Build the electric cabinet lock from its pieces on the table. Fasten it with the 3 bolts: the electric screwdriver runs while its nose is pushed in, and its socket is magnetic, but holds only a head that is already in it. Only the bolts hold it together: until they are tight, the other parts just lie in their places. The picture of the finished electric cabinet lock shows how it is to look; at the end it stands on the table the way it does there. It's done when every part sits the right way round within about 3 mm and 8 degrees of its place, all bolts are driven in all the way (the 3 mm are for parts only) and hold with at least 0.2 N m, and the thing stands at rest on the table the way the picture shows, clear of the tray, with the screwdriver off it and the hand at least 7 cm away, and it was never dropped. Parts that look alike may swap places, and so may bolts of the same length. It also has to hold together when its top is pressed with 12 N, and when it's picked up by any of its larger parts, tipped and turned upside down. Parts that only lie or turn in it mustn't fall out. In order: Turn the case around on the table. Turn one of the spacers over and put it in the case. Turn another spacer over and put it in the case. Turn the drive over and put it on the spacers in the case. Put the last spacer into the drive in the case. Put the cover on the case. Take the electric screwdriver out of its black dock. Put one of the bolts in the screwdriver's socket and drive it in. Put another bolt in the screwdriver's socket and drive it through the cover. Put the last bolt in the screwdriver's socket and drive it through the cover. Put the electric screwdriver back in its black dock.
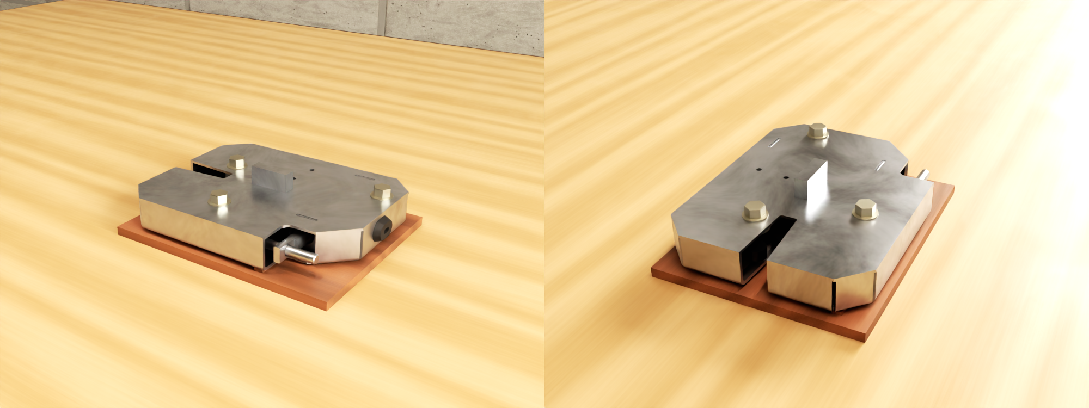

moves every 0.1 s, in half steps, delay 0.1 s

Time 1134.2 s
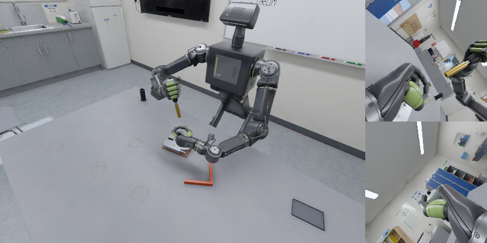C539 R504581418590460482468470410000t537565602i520535573m505533572r491530567l480529564e464617523 L498640414467488594594500533000t518462606i519448607m506455562r490457556l478459551e601645416

Lt501492497
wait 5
Rt497510494
hold
hold
hold
Rt497510493
hold
hold
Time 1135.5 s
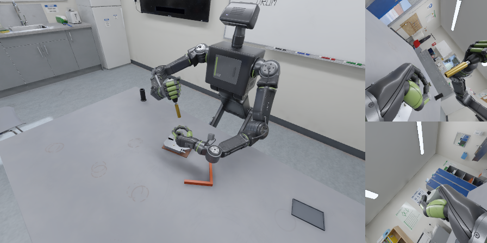C539 R504581418590460482468470410000t536565602i519535573m505533572r491530567l479529564e464617523 L498640414467488594594500534000t518463606i519449607m506455562r490457556l478459551e602645416

Ri502507479
hold
Rr499513483
hold
hold
Rr500513483
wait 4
Li503512491
hold
Rl498509484
Rr501513483
hold
Rl499510484
hold
R504498500t498509495
R509504493505504507500
R518514482513506511500
R529522473518508518500
R536526465522512522500 Lt500492497
